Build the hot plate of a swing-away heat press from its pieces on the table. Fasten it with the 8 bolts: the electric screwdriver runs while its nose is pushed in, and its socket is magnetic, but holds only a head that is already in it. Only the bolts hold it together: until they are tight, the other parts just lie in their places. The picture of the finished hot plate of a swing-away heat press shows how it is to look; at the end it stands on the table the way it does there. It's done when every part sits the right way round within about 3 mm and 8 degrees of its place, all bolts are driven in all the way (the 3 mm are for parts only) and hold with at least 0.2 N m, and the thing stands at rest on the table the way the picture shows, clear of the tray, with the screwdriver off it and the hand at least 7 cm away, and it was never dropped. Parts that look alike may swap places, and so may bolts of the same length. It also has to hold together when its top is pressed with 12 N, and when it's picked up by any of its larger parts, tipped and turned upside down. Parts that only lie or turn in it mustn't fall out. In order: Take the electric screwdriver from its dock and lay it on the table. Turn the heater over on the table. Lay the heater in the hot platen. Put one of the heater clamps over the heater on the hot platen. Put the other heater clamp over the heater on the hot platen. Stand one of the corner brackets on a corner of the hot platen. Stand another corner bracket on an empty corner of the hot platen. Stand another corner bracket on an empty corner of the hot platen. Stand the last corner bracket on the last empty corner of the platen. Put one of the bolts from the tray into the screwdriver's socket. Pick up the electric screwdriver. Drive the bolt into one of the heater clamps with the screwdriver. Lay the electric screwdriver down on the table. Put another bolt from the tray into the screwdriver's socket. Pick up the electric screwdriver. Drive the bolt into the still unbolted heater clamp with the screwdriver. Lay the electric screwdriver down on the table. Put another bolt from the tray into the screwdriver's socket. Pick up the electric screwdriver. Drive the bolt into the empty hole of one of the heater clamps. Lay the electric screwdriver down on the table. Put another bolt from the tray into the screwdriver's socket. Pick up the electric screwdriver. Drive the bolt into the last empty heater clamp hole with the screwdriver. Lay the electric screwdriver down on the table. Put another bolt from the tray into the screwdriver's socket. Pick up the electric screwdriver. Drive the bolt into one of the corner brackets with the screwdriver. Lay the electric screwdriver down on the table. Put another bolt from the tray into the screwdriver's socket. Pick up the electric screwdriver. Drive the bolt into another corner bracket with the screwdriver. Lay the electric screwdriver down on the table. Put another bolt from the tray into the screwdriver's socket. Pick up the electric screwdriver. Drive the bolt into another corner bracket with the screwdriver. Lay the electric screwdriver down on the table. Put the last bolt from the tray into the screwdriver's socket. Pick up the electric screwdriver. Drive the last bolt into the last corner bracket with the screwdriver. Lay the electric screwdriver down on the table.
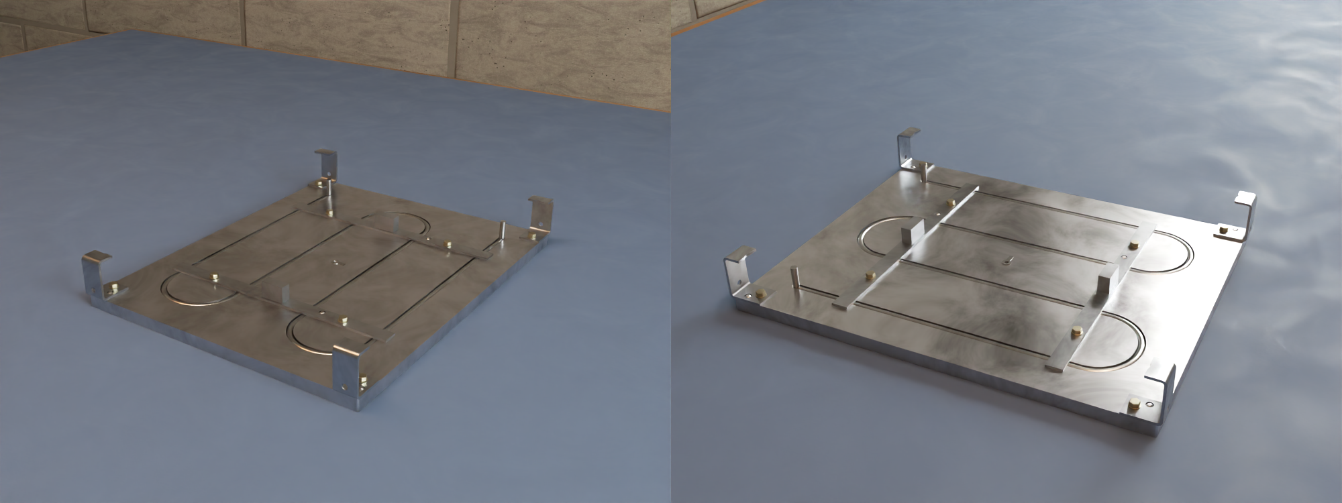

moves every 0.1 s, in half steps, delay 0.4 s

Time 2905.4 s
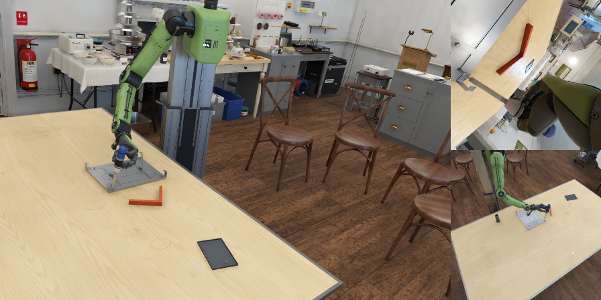C524 R423688609473508404594523476026t516528623i523569625m506569624r490543556e408635721

hold
hold
hold
hold
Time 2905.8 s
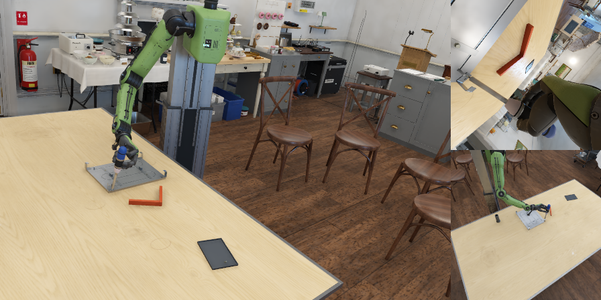C524 R423688609473508404594523475026t516528623i523569625m506569624r490543556e408635720

R500500500
R500502500
hold
R500502500
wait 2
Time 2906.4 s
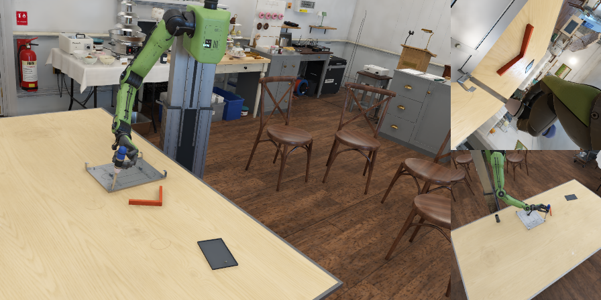C524 R423688609473508404594523476026t516528623i523569625m506569624r490543556e408635720

hold
Rt501525491
hold
hold
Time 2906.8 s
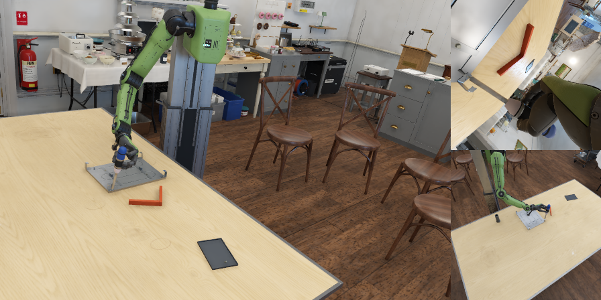C524 R422689609473508404594523475026t516528624i523569625m506569624r490543556e409635720

hold
hold
hold
hold
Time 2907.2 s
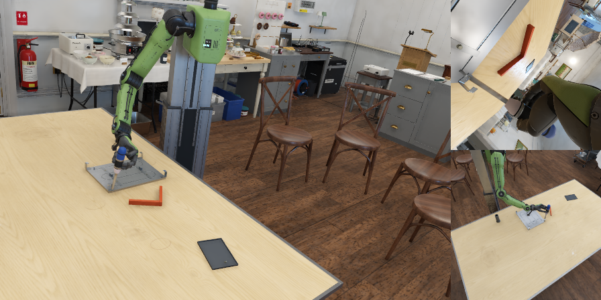C524 R422689609473508404594523475026t516528624i523569625m506569624r490543556e409635720

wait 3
Rt500525491
R502500500500500502500
R500500502
R497498504498498500500
R495498505497498495500
R495498505497498495500
R495498505497498495500
R493498505497498495500
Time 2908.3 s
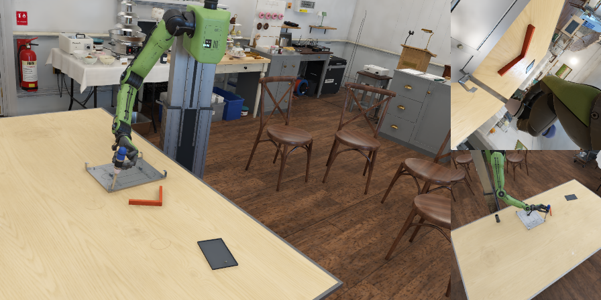C524 R422689609473507404594524475026t516528623i523569625m506569624r490543556e409635720

R493498505497498495500
R495498505496498497500
R495498505496498497500
R495498505497498495500
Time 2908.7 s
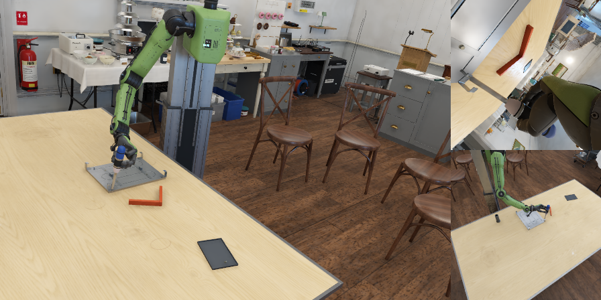C524 R421688611475506403595520477026t516528623i523569625m506569624r490543556e408635720

R495498505497498495500
R495498503497498495500
R495498503495498495500
R495498503
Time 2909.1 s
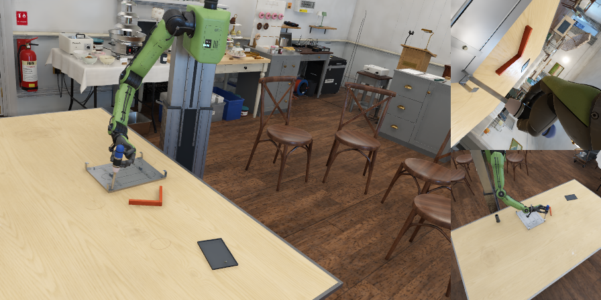C524 R420688612477504403596517478026t516528623i523569625m506569624r490543556e408634720

R495500505496498497500
R495498505497498495500
R495498505497498495500
R495498505497498495500
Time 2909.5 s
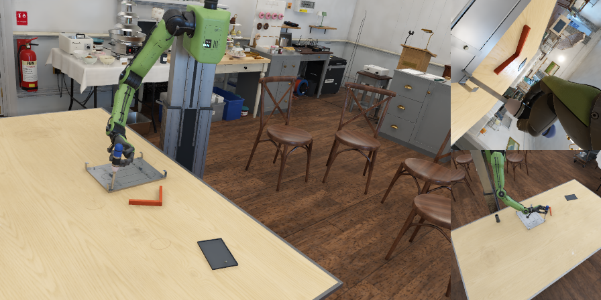C524 R419688612479502402597513479026t516528623i523569625m506569624r490543556e408634720

R495500505495498495500
R497500506495498495500
R497500506
R497500506496500497500
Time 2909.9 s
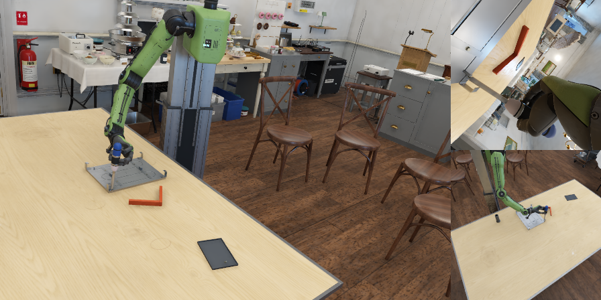C524 R418688613480501402598509480026t516528623i523569625m506569624r490543556e408634719

R497500504496500497500
R500498502498500498500
R500498500
R500500500
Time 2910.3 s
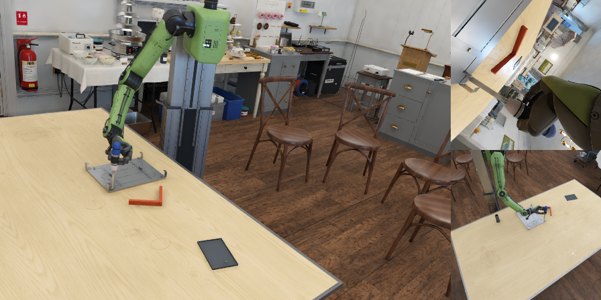C524 R417688615481499402598506481026t516528623i523569625m506569624r490543556e408635718

R500502498
hold
hold
hold
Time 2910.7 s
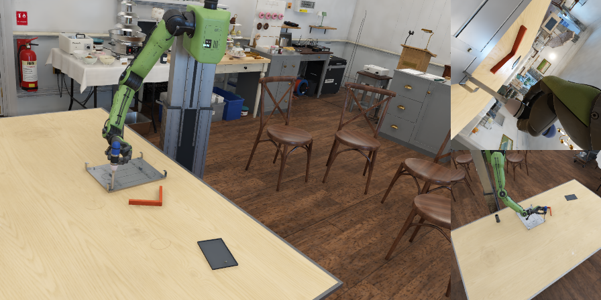C524 R417688615482498402598504482026t516528624i523569625m506569624r490543556e409635718

hold
hold
hold
hold
hold
hold
hold
hold
hold
Rt501525491
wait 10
Ri499486496
Rt501526490
R500500500500500500500t503533486i498482494m499484494
R498502502500500498500t503534485m499483493
Rt503536484i497479493m499481492
R498502500m500481493
